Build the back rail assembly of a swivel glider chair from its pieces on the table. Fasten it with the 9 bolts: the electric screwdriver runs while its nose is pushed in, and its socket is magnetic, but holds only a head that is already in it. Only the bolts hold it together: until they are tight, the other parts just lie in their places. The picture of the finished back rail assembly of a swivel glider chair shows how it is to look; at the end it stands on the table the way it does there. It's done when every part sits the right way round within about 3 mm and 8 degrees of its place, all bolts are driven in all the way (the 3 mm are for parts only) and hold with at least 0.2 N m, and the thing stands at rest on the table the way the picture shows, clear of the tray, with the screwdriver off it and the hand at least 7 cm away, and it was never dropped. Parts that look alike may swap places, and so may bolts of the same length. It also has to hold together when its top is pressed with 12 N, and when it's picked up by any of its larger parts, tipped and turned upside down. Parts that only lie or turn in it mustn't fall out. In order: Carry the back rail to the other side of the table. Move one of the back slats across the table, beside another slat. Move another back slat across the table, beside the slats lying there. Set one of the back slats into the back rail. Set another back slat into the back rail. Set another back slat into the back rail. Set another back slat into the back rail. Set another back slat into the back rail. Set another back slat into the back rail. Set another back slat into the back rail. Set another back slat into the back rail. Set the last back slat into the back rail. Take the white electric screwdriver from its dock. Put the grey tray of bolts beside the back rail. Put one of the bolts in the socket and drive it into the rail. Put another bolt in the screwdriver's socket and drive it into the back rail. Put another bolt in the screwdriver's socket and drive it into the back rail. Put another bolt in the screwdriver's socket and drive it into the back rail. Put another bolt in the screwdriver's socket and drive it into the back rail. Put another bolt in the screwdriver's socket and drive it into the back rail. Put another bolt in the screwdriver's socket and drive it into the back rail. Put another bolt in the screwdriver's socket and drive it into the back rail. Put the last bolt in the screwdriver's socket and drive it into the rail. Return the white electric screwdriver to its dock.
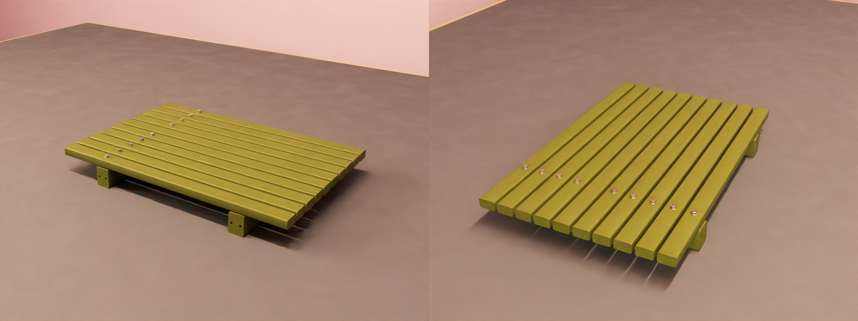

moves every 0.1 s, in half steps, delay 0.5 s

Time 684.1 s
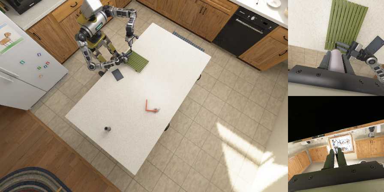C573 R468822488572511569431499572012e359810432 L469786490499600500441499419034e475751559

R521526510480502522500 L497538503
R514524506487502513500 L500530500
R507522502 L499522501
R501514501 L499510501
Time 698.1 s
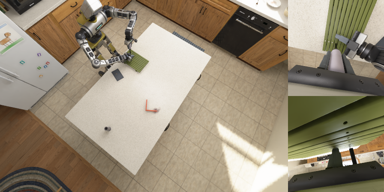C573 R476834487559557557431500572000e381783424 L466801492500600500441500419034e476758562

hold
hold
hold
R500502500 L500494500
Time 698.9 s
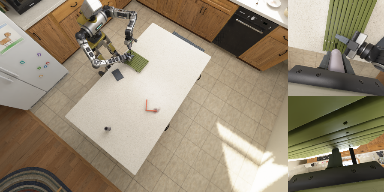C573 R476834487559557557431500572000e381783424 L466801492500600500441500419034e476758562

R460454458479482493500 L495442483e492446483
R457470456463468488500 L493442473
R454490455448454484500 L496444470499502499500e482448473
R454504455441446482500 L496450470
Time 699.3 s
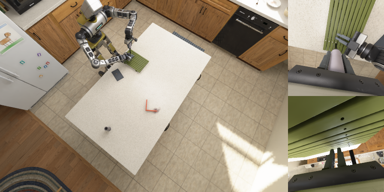C573 R474831485559558557431499572010e381782423 L466797492499600500441500419034e476757562

R455504454439442484500e482468487 L495452472e481462471
R457504453441440485500 L493462476
R455506451446436488500 L496474482
R455508451449432491500 L500484489
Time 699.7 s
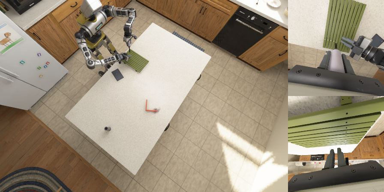C573 R465823476553565554420519557010e372774416 L465784487499600500441500419034e474747558

R457508453451432492500e490474496
R455514454452430496500 L500498500
R453516451456426498500
R451520453460424502500
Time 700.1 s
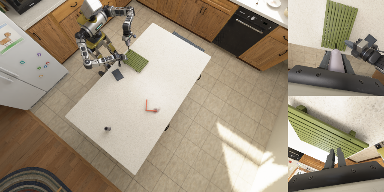C573 R455824466541581542410544503010e368768413 L464775482500600499440500420034e470739552

R454516453462424504500
R455516454465422507500
R455518451469420511500e500486500
R458518454474426514500 Le497504497
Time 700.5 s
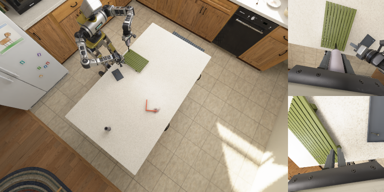C573 R444827454525593526432536436010e364763412 L464774481500600499440499420034e469737550

R462518461477434514500e501492499
R472524474484452510500
R485526487490474504500
R492532497496488501500
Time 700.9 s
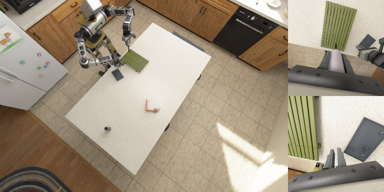C573 R434830443509599511481513403010e363760411 L464774481500600499440499420034e470737551

R497528500
R500518500
hold
hold
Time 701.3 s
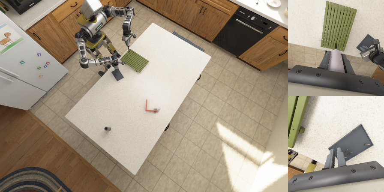C573 R428835437500600500517500401010e363760411 L464774481500600499440499420034e469738550

hold
hold
hold
hold
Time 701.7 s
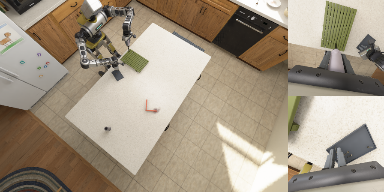C573 R427840437500600500519500402010e364762412 L464774481500600499440499420034e469738550

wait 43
R497502500
R492506500
R487512498
R487514498
R490512498
R496512501
R499512501
R500508500
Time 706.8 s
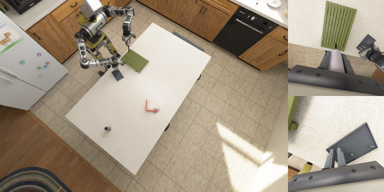C573 R426841437500600500519500402010e363762411 L464774481500600499440499420034e469738550

hold
hold
R500500500500502500490
hold
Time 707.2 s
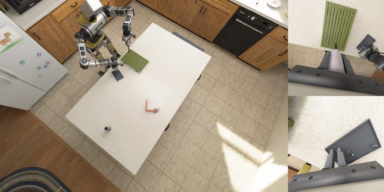C573 R424843437500600500519500402010e362764411 L464774481500600499440499420034e469738550

hold
hold
hold
hold
hold
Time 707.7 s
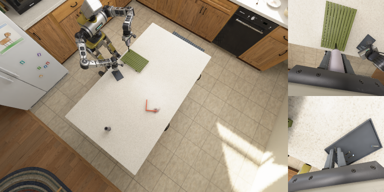C573 R424844437500600500518500402006e362764411 L464774481500600499440499420034e469738550

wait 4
R496496499
R489486494500498500500
R486488491
R492504494
R497512497500500503515
R499508499500500503505
R500502500500500500500
hold
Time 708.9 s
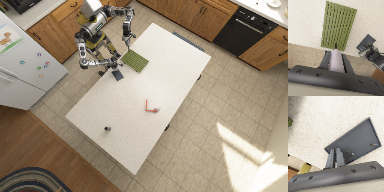C573 R423842436500600500519500402006e359763411 L464774481500600499440499420034e469738550

hold
hold
R503492500500500500503
R507482502e506486500
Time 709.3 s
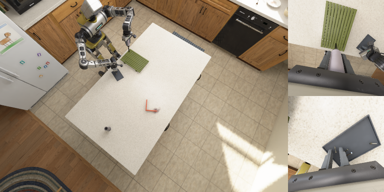C573 R422844435499600500519500402011e360764411 L464774481500600499440499420034e469738550

R513478502500500500497
R515484504
R514492503
R507498502
hold
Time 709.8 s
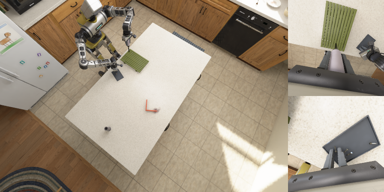C573 R423842436499600500519500402014e360763411 L464774481500600499440499420034e469739550

hold
hold
hold
hold
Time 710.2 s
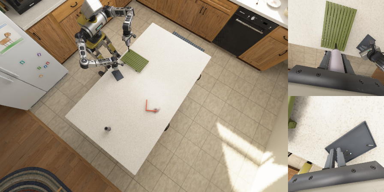C573 R426840436499600500519500402009e362762411 L464774481500600499440499420034e469739550

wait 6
R500502500
R500510500500502500500
R499518499
R497520500500502500500
R499516501
hold
R500502500
R500502500500500500491
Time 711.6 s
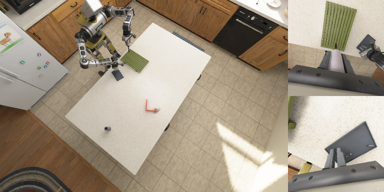C573 R426841436499600500518500402009e363762411 L464774481500600499440499420034e469739550

hold
hold
hold
hold
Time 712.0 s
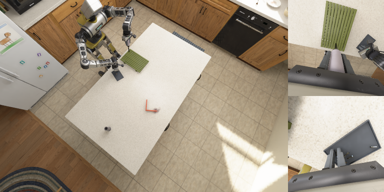C573 R425844436499600500517500401009e363764411 L464774481500600499440499420034e469739550

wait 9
R499496501
R500474503
R504452507503508497500
R514450520516534490500
R525458531531558483500e470494492
R532466539538570479500 Le500494500
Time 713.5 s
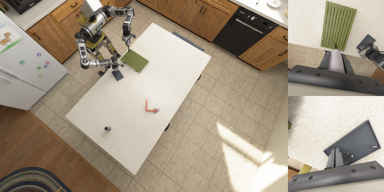C573 R425844436499600500517500401002e363764411 L464774481500600499440499420034e469739550

R535472544541574479500
R535476547547572485500
R535478544552570491500
R535474544555568494500
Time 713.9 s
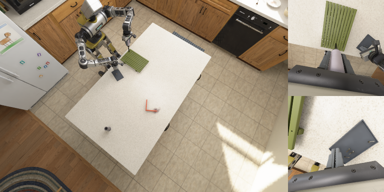C573 R427835439505600508500508400002e360762411 L464774481500600499440499420034e469739550

R532476544558564497500
R532478541562560501500
R533480540566556505500
R532484541569552508500
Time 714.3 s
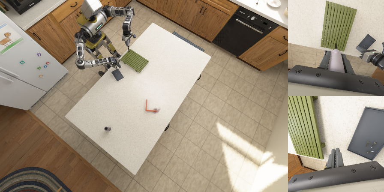C573 R436828450530589534447545428002e352764409 L464774481500600499440499420034e469738550

R529488541572546511500
R529488541576542512500
R529488541578538514500
R528492540578530517500
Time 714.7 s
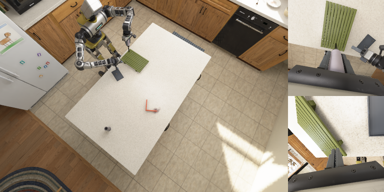C573 R443823460550569552425565486002e349769410 L464774481500600499440499420034e469738550

R529494539579522518500e501590535 L500500500
R529494536575520517500e499600548 L500510500501500501500
R529496533563518514500e499594554 L499520501
R529502530535510508500e511566543 L499524501
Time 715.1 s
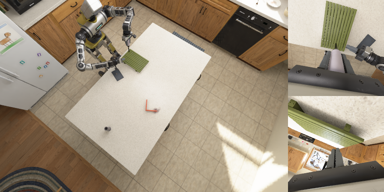C573 R450820469564541565424547545002e348780412 L464774481500600499440499420034e469738550

R526506527 L500520500
R524508524500500500500 L500510500
R518506519 L500502500
R508504511
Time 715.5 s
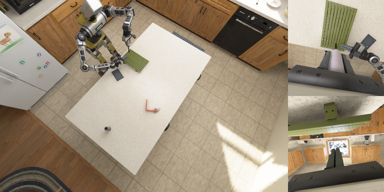C573 R456819476570515570429508570002e348795418 L464776481499600500440499420034e469739550

hold
hold
hold
hold
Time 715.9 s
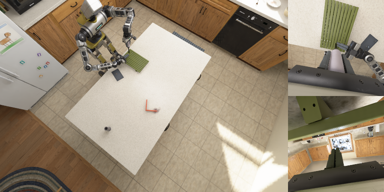C573 R462821482572509569430500572002e353805425 L464780481499600500440500420034e470741551

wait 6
L497502500
L493510504
L491516506
L494516506
L497514503
L499510501
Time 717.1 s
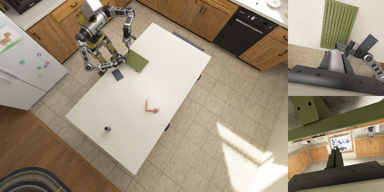C573 R462821482572510569430500572002e354805425 L464780481499600500440500420034e470741551

L500506500
L500506500
L500506500
hold
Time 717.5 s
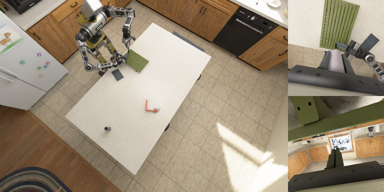C573 R462821482572510569430500572002e354805425 L462783482499600500440500420034e471743552

hold
L500502500
hold
hold
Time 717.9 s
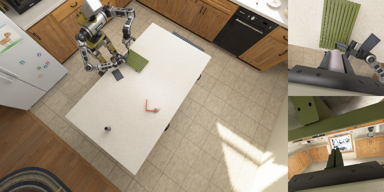C573 R462821482572510569431500572002e354805425 L462785482499600500440499420034e471744552

hold
hold
L500506500
hold
L500506500
L500506500
L500508500
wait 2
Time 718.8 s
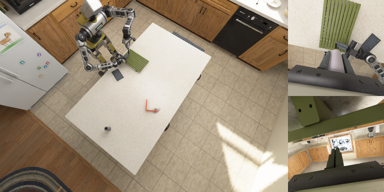C573 R462821482572510569431500572002e354805425 L462785482499600500440499420034e471744552

hold
L500506500
hold
hold
hold
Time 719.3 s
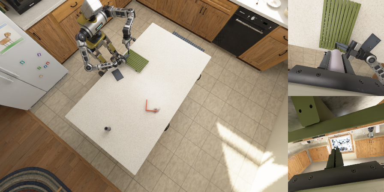C573 R462821482572510569431500572002e354805425 L462786481499600500440500420034e471744552

hold
hold
Le506546492
hold
hold
L500508500
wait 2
L500506500
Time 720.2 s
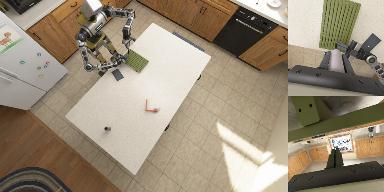C573 R462821482572510569431500572002e354804426 L462786482499600500440500420034e472748551

hold
hold
hold
hold
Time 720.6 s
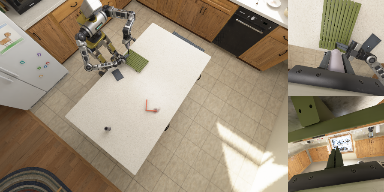C573 R462821482572510569431500572002e354804426 L462786482499600500441499420034e472750550

hold
L497506500e500528494
hold
L499506499500500500500
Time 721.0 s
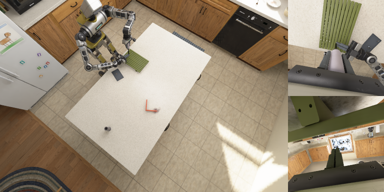C573 R462821482572510569431500572001e354804426 L462786482499600500441499420034e472750551

L500502500
L500498500e501492504
R500496500501500499514 L499496501
R500498500501500499511
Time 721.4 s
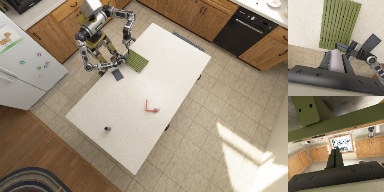C573 R462821482572510569431500572002e353804426 L462786482499600500441500420034e472752550

hold
hold
hold
hold
